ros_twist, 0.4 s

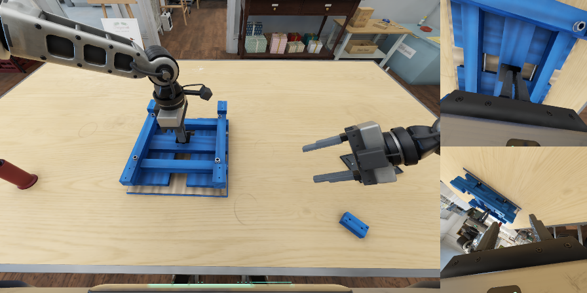R 322 -212 131, 14 78 -61, -69 -37 -62, 64. L 447 112 81, -1 -4 -100, -100 3 1, 7. Base. Head 0 52. Camera 115 0 457, 61 0 -79, 0 -100 0

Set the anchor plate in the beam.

right_twist: {linear: {x: -0.112, y: -0.154, z: -0.066}, angular: {x: -0.87, y: 0.38, z: 0.15}}
right_gripper: {position: 0.067}
left_twist: {linear: {x: -0.001, y: 0.005, z: -0.033}, angular: {x: 0.05, y: -0.02, z: -0.02}}
left_gripper: {position: 0.000}
cmd_vel: {linear: {x: 0.000, y: 0.000}, angular: {z: 0.000}}
head: {pan: 0.00, tilt: 0.00}
